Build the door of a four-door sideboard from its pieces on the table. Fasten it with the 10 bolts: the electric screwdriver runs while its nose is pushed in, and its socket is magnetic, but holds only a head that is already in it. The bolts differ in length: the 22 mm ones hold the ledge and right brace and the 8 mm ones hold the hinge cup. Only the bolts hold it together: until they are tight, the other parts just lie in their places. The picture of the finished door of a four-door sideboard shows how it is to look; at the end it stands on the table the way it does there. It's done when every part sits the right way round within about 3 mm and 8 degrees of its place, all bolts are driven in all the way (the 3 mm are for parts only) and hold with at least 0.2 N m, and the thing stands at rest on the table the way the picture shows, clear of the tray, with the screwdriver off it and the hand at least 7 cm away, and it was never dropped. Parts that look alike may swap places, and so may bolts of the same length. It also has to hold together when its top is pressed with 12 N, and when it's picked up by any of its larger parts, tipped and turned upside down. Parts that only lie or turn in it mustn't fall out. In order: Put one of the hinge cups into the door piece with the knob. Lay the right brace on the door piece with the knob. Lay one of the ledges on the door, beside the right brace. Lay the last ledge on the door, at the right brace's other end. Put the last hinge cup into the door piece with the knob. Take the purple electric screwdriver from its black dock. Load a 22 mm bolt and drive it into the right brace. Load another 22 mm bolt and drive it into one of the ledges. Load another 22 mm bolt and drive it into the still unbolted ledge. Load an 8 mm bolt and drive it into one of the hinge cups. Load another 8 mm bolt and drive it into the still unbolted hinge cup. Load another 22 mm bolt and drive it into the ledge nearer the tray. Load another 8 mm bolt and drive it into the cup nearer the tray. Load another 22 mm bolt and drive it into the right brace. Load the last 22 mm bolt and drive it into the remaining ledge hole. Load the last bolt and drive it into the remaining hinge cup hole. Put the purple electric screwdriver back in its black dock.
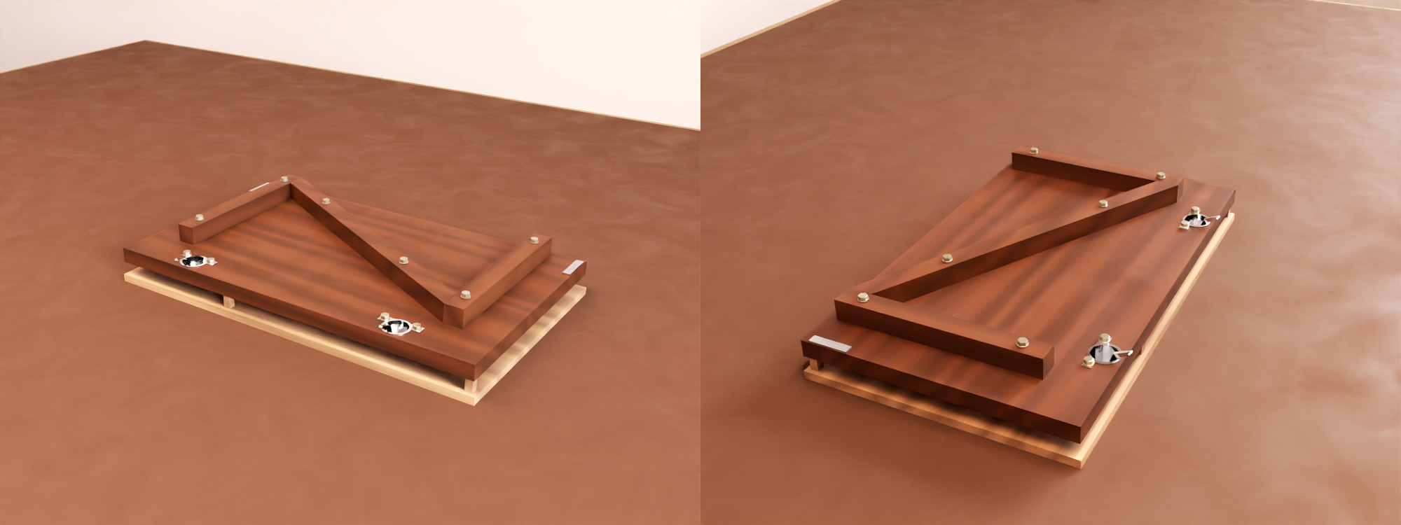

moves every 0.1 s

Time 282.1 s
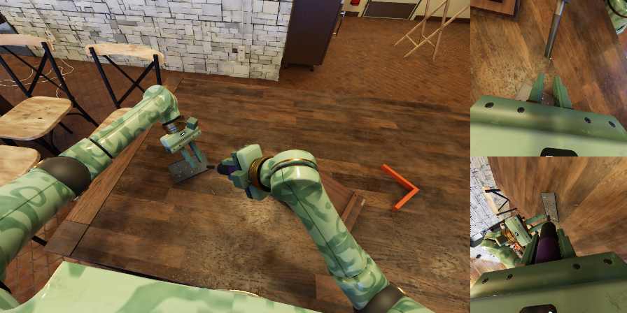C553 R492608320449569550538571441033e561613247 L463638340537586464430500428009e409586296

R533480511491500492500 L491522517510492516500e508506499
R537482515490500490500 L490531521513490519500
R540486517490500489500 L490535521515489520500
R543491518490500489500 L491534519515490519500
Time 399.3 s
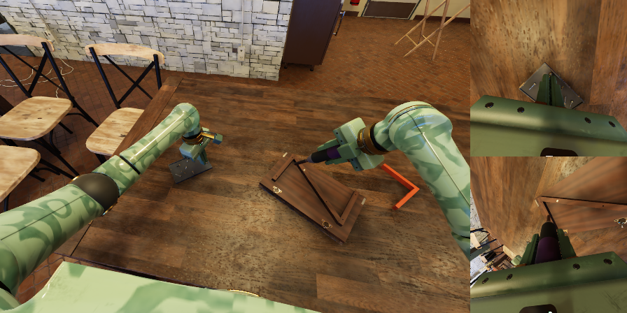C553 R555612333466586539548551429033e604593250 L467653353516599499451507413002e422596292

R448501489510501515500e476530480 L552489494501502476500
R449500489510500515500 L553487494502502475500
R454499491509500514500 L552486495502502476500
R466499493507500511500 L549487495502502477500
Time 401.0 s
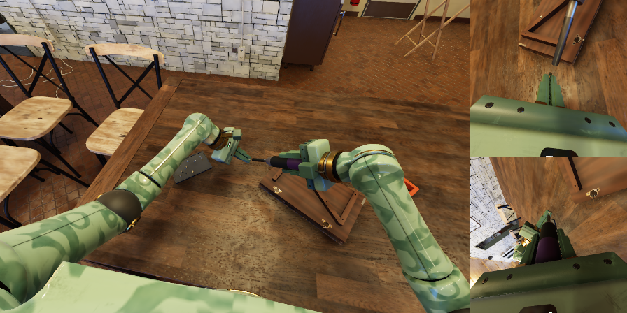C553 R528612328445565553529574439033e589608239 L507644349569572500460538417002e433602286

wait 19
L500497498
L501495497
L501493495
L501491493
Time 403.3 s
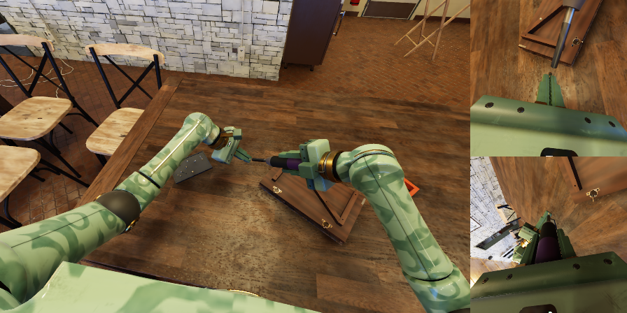C553 R528612328445565553529574439033e589608239 L507643348569573501460538417002e432603285

L501492494
L501494496
L501496498
L502497498
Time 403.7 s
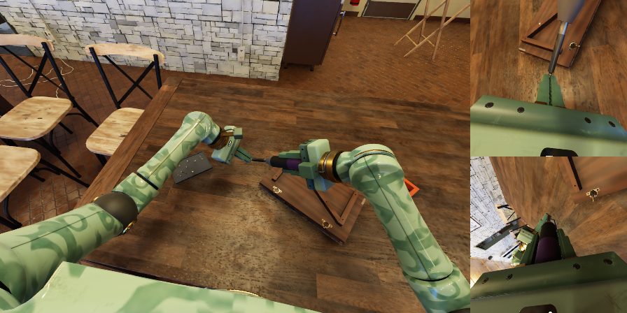C553 R528612328445565553529574439033e589608239 L508640347569573500460538417002e431603285

L502497498499501501500
L501497498497503503500
L500498498497504503500
L501498498
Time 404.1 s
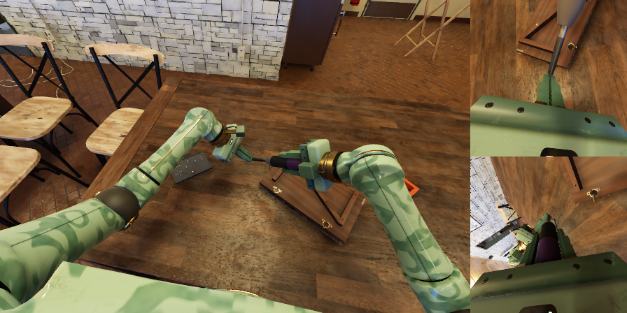C553 R528612328445565553529574440033e589608239 L508639346567575496456535417002e432601287

L501499498501499499500
L501498499503496497500
L501498499504495495500
L501498499505495494500
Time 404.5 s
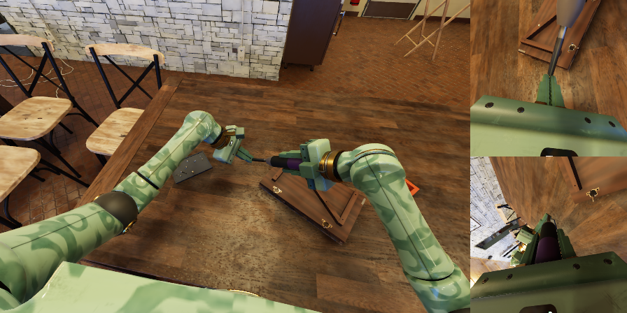C553 R528612328445565552530574439033e589608239 L508639346569572501461539417002e431603284

L500498500502498497500
L500499500498502502500
L500500500497503503500
hold
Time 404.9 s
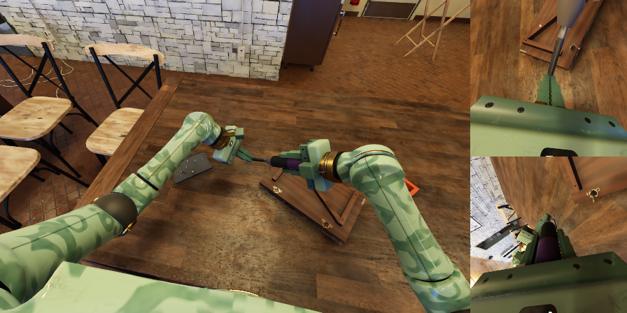C553 R528612328445565553529574440033e589608239 L508639346569573501461539417002e431603285

hold
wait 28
L500499499500500500518
hold
hold
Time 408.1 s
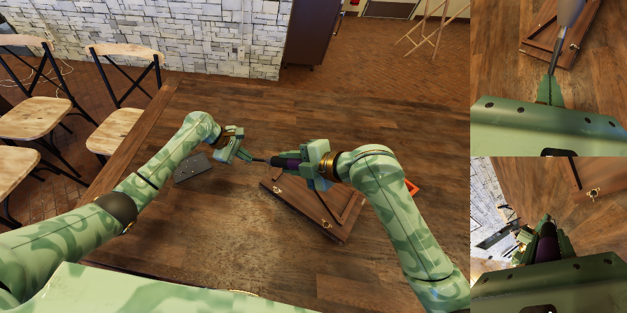C553 R528612328445565553529574439033e589608239 L508639346569573501460538417002e431603285

R501497499 L498498500
R503495497499500499500 L496496500
R504489498496499495500 L489493502501501502500
R504485501492499491500 L482492504501502504490
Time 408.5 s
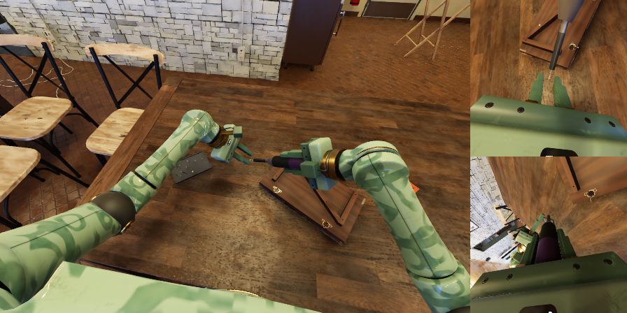C553 R529610327447568551532571437033e591606242 L506638347568573501459538417020e429603285

R503482507486499485500 L473494509502504508500
R502480513482498481500 L465498515504506513500
R503484517480498478500 L460504518505508516500
R503493517479498477500 L458509519505509518500
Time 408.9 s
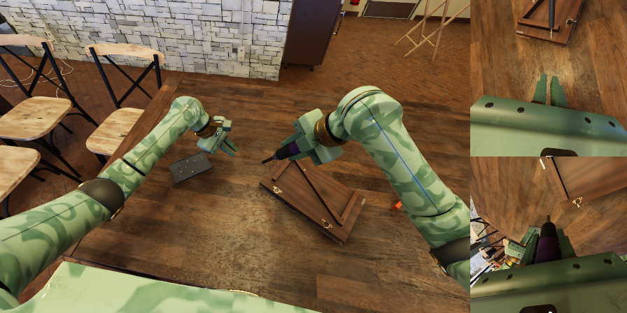C553 R530604332468590529550542424033e592590267 L492637352554584500447535423009e424597291

R502502516480498478500 L458515518505509520500
R502509516483498480500 L459521518504510520500
R502510512487499485500e473479525 L462527517503511520500
R501506508492499490500 L465530516503511520500
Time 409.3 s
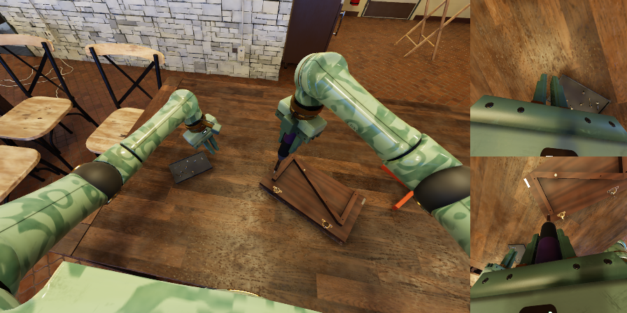C553 R531608339496600503559504419033e581574284 L474646361528596499427520434009e424591297

R500502504496499495500 L468530514503510519500
R500499500 L471527513502509517500
L478520510501507513500
L486513506501505509500
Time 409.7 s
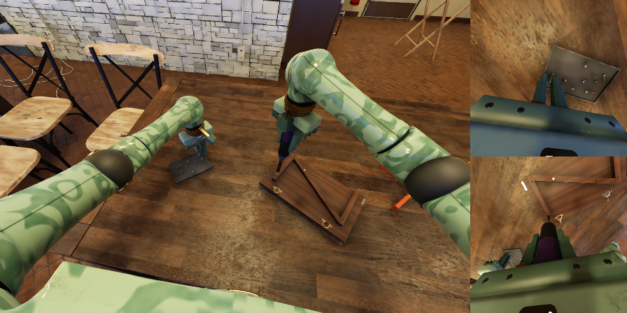C553 R531609340501600499560499420033e578573286 L460657367504600498416502445009e431586301

L493506503501502505500
L498501501
hold
hold
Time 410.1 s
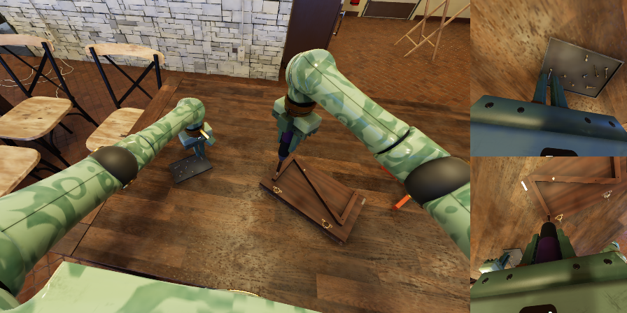C553 R531609340501600499560499420033e578573286 L458659368500600499415499447009e433585302

L500500499
hold
hold
hold
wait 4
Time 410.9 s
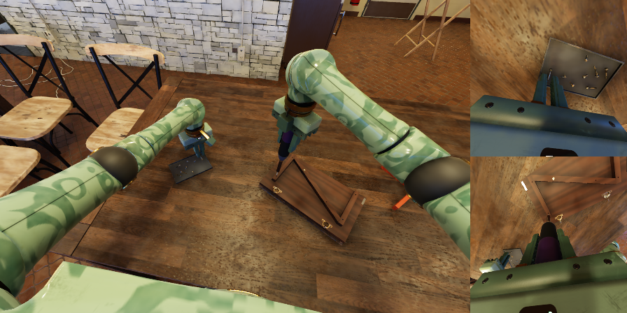C553 R531609340501600499560499420033e578573286 L458659368500600499415499447009e433586302

hold
hold
hold
hold
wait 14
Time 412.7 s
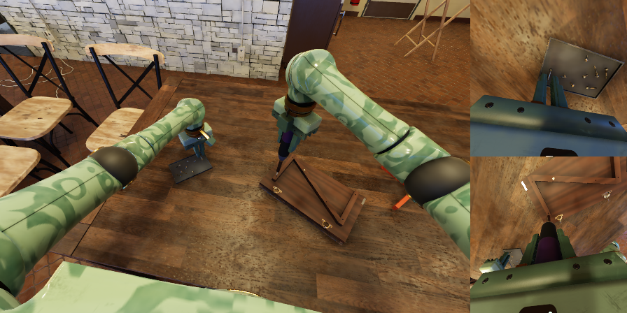C553 R531609340501600499560499420033e578573286 L458659368500600499415499447009e433586302

hold
hold
hold
hold
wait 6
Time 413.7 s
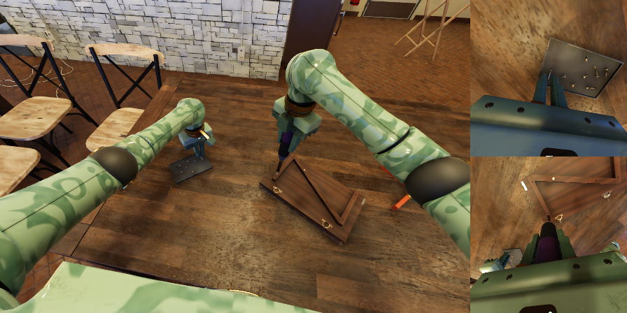C553 R531609340501600499560499420033e578573286 L458659368500600499415499447009e433586302

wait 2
R500499500
R500500500
R501502500
R502503501
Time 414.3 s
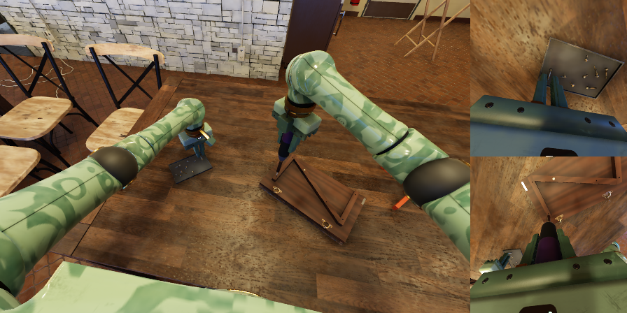C553 R532610340501600499560499420033e578573286 L458659368500600499415499447009e433586302

R502503501
R500502500
R499501499
hold
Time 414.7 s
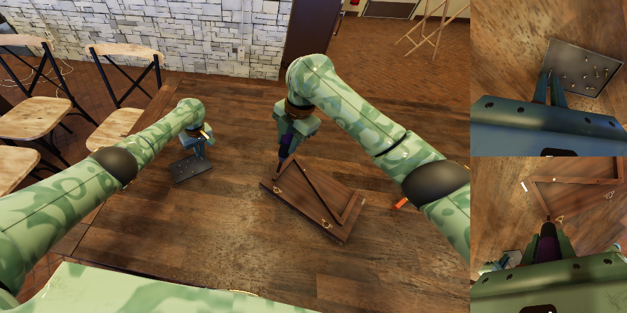C553 R532612341501600499560499420033e578574286 L458659368500600499415499447009e433586302

hold
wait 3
R500500499
R500502499
R500502499
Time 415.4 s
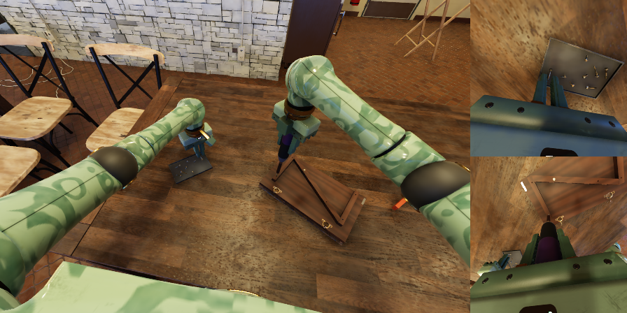C553 R532612340501600499560499420033e578575285 L458659368500600499415499447009e433586302

hold
hold
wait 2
R500499499
R499500499
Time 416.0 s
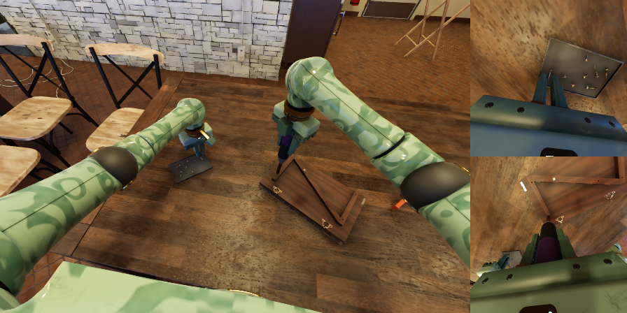C553 R532613340501600499560499420033e578575285 L458659368500600499415499447009e433586302

R499501499
R500502499
R500504499
R500504500
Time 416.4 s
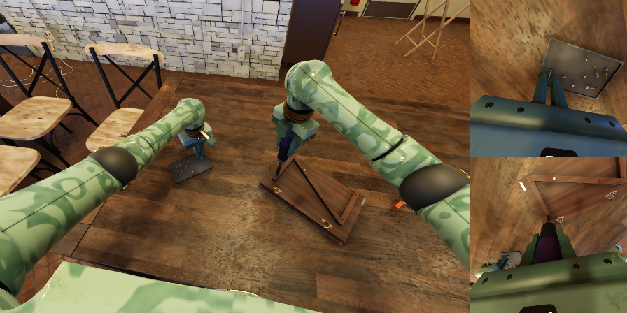C553 R532615340501600499560499420033e577576285 L458659368500600499415499447009e433586302

R500504500
R500503500
hold
R500500499
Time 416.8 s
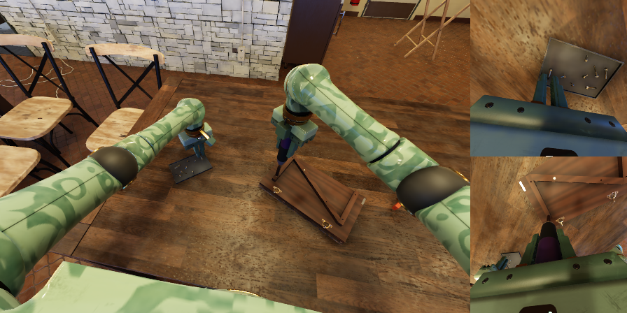C553 R532616341501600499560499420033e577577285 L458659368500600499415499447009e433586302

hold
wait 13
R500501500
R500503500
hold
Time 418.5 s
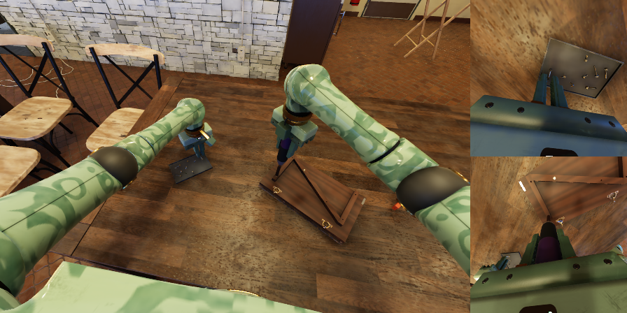C553 R532617341501600499560499420033e577577285 L458659368500600499415499447009e433586302

R500503500
hold
hold
hold
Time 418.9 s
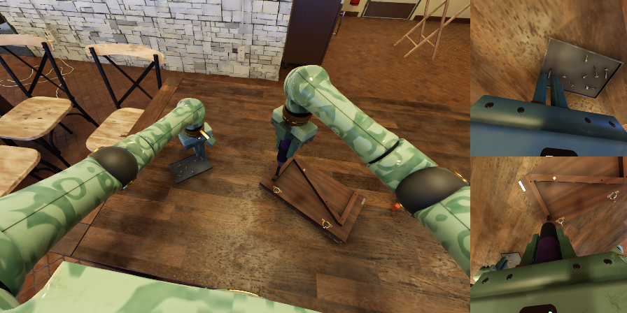C553 R532617341501600499560499420033e577577285 L458659368500600499415499447009e433586302

hold
hold
R500502499e504496501
R500503499 L500500500
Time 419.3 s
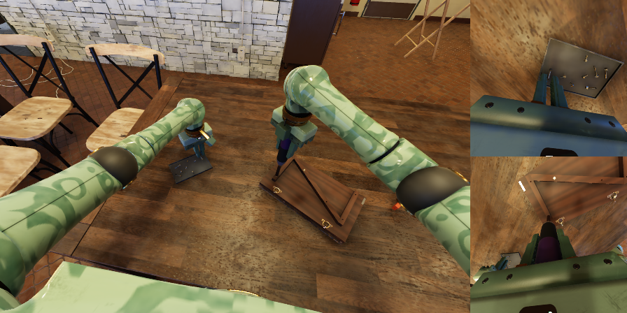C553 R532617341501600499560499420033e577577285 L459659368500600499415499447009e433586302

R500503500 L500501500500501500500
R500504500 L500503500
L500504500500501500500
R500504499 L500504500
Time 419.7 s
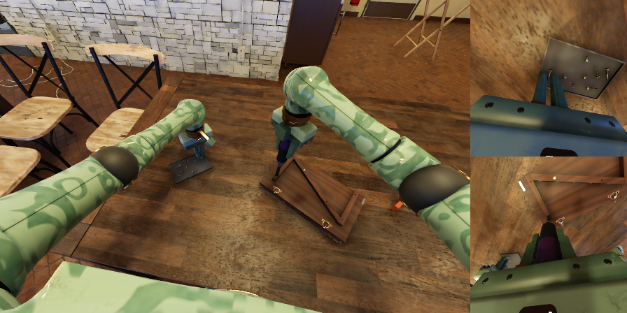C553 R532617341501600499560499420033e578576285 L458660368500600499415499448009e434586302

L500505500500501500500
L500505500
R500504500 L500504500
L499504499
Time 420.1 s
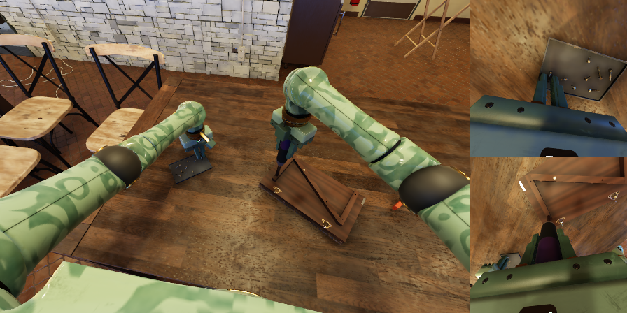C553 R532618341501600499560499420033e578576285 L458662368500600499414499448009e435585302

L499504499
L500503500
R500504500 L500502501
L500500500
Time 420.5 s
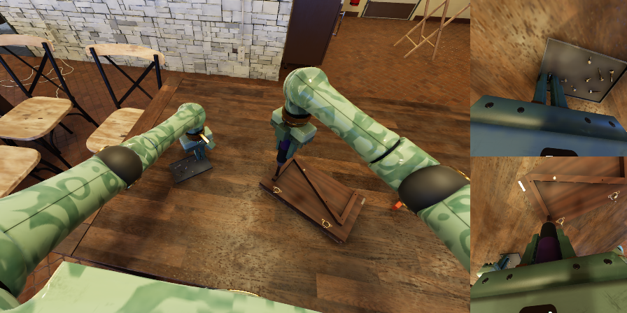C552 R532618341501600499560499420033e577577285 L458663368500600499414499448009e436585303

R500504500
hold
hold
hold
